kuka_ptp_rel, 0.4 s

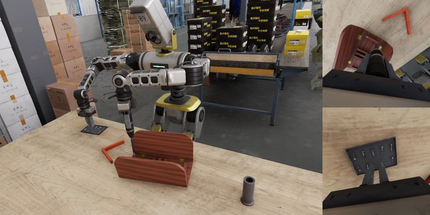R joints 44 85 -68 105 -93 66 9, 342 -411 805, 0 12 -99, -17 98 12, 14. L joints 100 20 -94 87 -81 89 9, 463 45 986, 0 0 -100, -86 -52 0, 38. Torso joints 395. Base. Camera 1087 664 1462, -74 -52 -43, -53 84 -10

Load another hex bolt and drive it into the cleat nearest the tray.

R: PTP_REL {A1 -0.97, A2 1.38, A3 -0.62, A4 1.23, A5 -5.89, A6 0.49, A7 8.28}
L: GRIP(0.0)
